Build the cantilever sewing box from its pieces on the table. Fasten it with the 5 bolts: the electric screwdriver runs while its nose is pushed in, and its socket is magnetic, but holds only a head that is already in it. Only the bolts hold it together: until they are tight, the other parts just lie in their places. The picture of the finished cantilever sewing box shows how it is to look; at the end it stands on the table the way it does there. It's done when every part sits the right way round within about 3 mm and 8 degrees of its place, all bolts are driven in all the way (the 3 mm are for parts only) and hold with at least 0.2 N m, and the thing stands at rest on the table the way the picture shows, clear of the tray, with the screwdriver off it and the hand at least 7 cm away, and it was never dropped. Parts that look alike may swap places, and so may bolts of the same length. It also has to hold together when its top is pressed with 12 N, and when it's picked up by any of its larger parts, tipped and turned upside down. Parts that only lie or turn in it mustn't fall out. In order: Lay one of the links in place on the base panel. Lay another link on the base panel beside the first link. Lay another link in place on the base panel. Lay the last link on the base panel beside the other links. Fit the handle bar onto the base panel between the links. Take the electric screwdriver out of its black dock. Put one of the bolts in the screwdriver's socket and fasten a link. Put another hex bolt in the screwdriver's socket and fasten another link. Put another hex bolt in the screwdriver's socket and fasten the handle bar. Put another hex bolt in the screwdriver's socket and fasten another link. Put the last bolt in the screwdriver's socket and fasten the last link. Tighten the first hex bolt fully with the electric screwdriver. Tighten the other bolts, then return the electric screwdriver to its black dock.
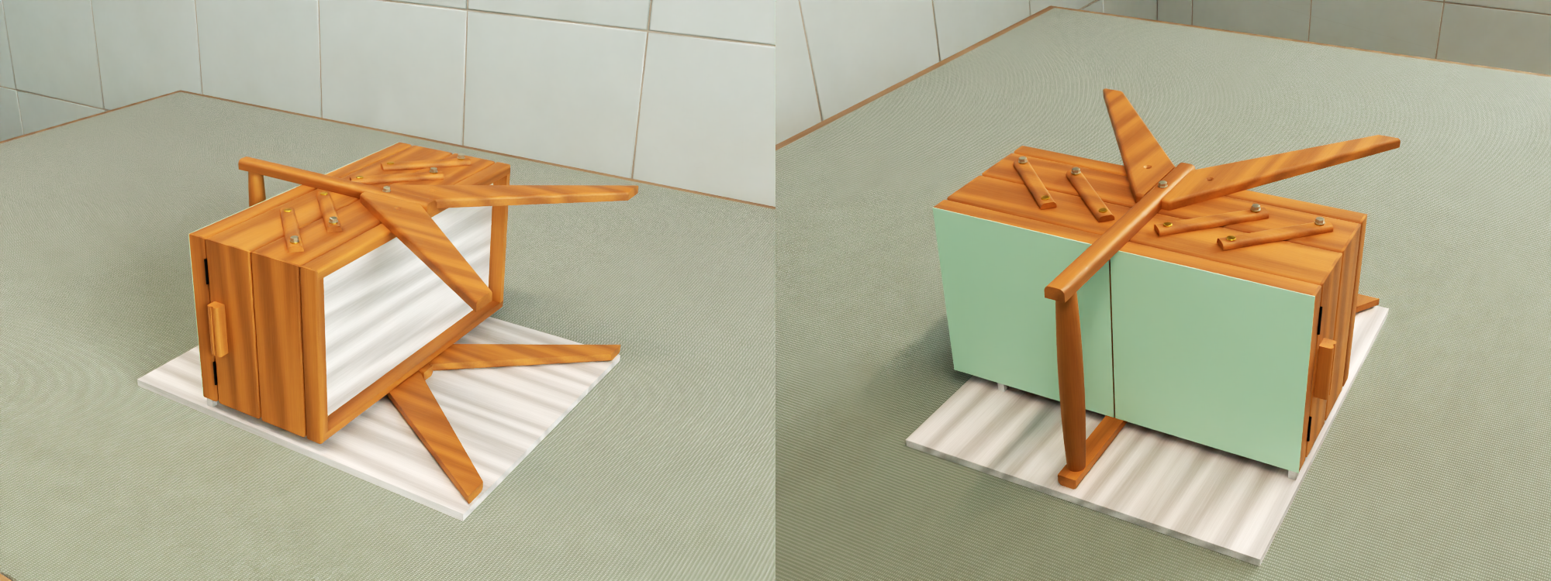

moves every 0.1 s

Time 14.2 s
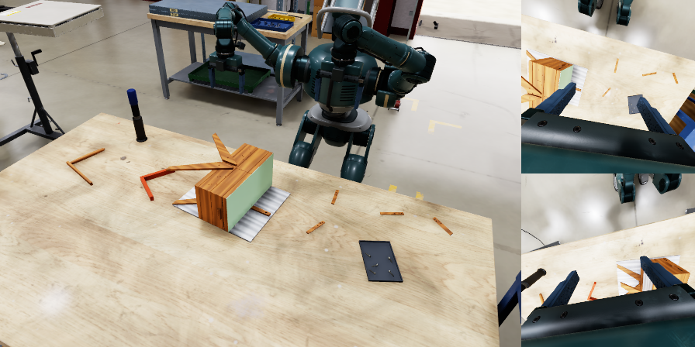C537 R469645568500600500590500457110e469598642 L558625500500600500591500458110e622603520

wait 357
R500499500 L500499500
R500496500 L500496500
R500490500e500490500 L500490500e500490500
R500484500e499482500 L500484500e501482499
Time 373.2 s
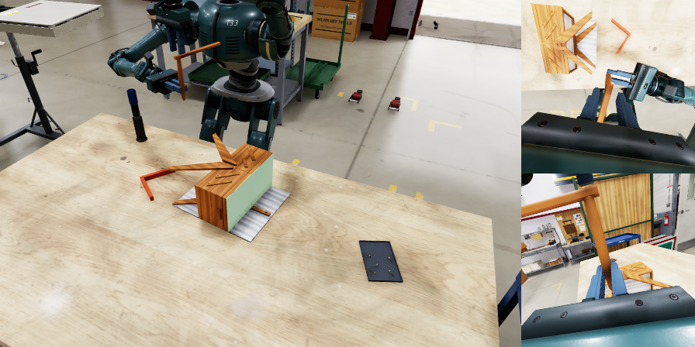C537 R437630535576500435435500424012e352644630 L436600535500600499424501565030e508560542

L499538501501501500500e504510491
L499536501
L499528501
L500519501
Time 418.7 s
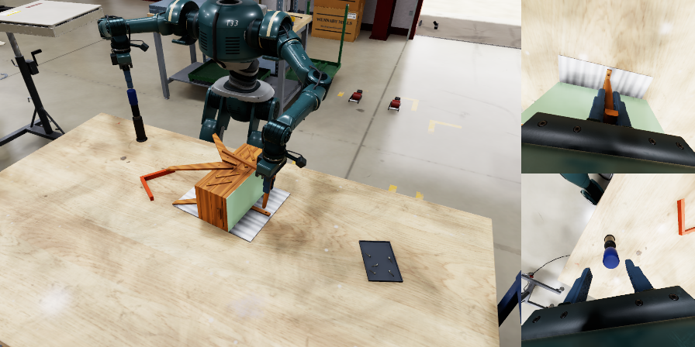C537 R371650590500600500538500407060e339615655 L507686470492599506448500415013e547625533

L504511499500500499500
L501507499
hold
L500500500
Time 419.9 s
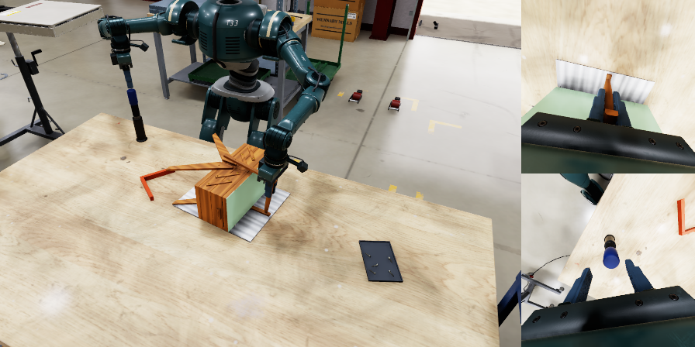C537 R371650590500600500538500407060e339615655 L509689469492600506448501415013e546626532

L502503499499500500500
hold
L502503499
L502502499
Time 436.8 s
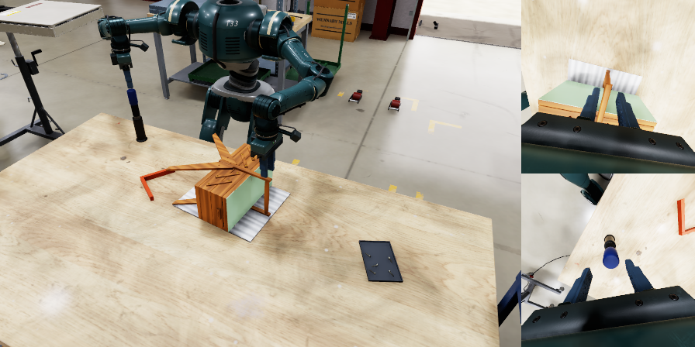C537 R371650590500600500538500407060e339616654 L507668470504600498449501414030e548620532

R500504499
R501512497
R502519496500499499500
R502524497
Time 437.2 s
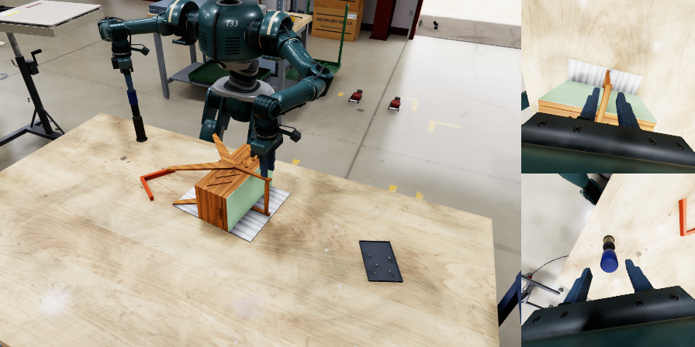C537 R371655589501600500538500407060e339617654 L507668470504600498449501414030e548620532

R502526498
R501526499
R500524499
R499520500
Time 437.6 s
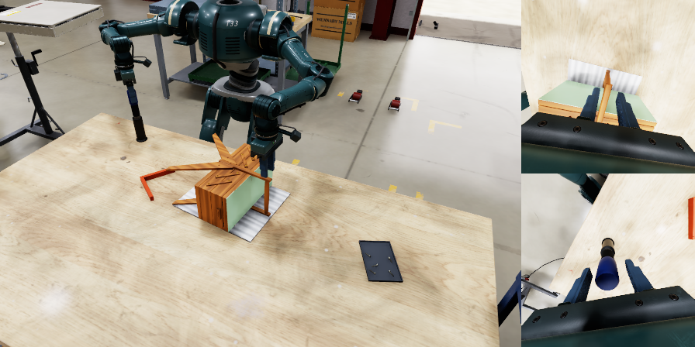C537 R372666588501600501538500408060e340620655 L507668470504600498449501414030e548620532

R499514500
R500509500
R500505500
hold
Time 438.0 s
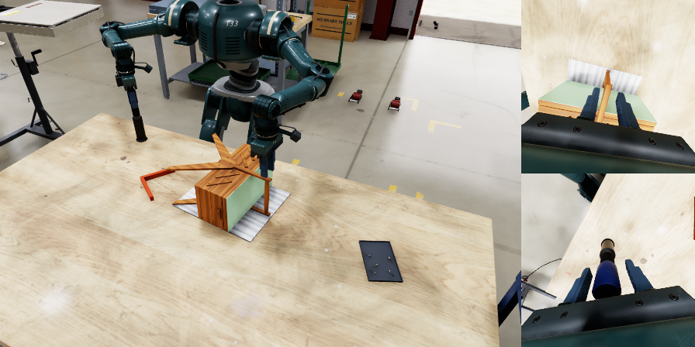C537 R371671588501600500538500408060e340622656 L507668470504600498449501414030e548620532

hold
R500500500
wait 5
R500500500500500500460
R500500500500500500460
R500500500500500500460
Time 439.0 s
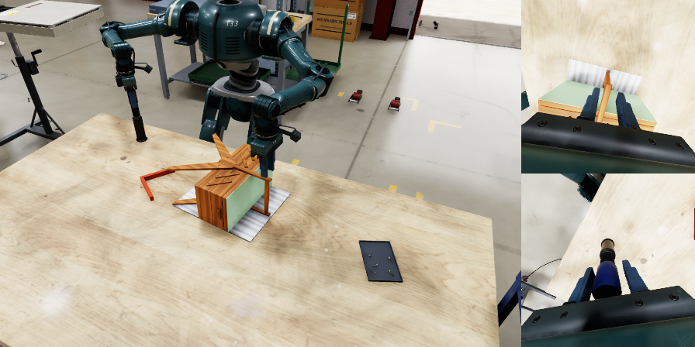C537 R371671588501600500538500408045e340622656 L507668470504600498449501414030e548620532

R500500500500500500460
R500500500500500500460
hold
R500499500
R501492500
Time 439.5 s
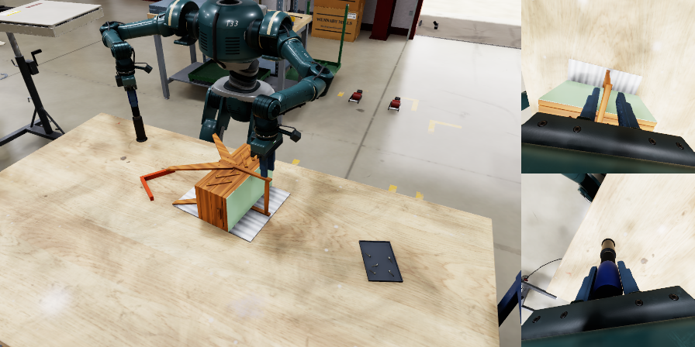C537 R371671589501600501538500408034e340622656 L507668470504600498449501414030e548620532

R501481500
R500465500
R500454500
R500450500
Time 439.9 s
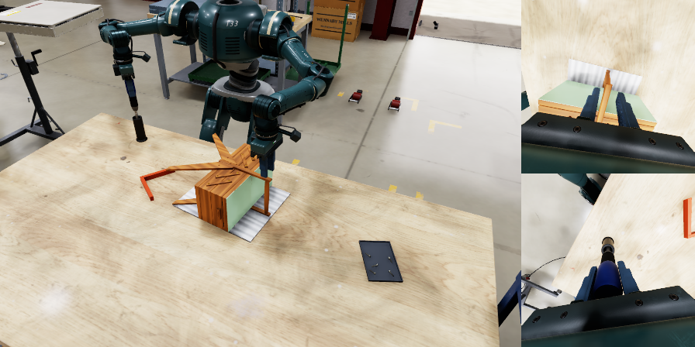C537 R372657589501600500538500408034e339618654 L507668470504600498449501414030e548620532

R500450499e498483489
R502449495500499500500e498475484 Le500501500
R504450489e499470479
R508457479500498500500e502470471 Le500502500
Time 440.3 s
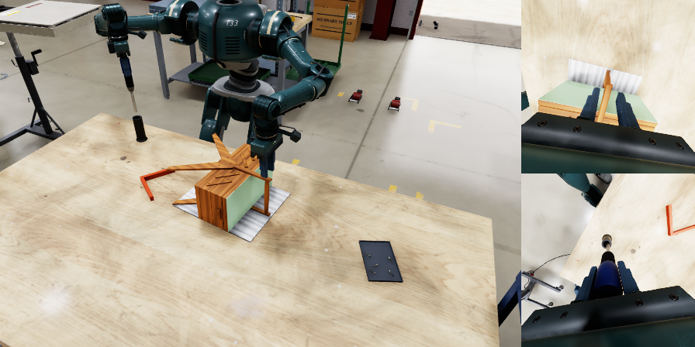C537 R372635586501600501539500408034e339608647 L507668470505600498449501414030e548620532

R510466469499496500500e505468466
R511471463500496501500e509468464
R513471460500496500500e513463465
R513474462499496500500e516463470
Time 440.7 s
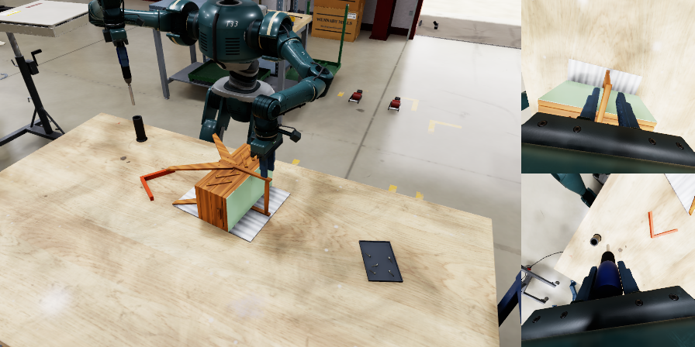C537 R377621571501600501544501410034e343593631 L507668470505600498449501414030e548621532

R512475464499496500500e517463475
R508481472499497500500e516471481
R505487480499497500500e512479488
R503493490
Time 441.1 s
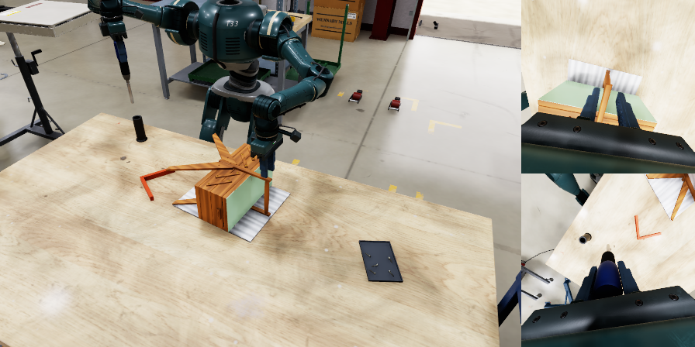C537 R381613558501600501549500413034e349580622 L507668470505600498449501414030e548620532

R501497497
hold
hold
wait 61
B500502500
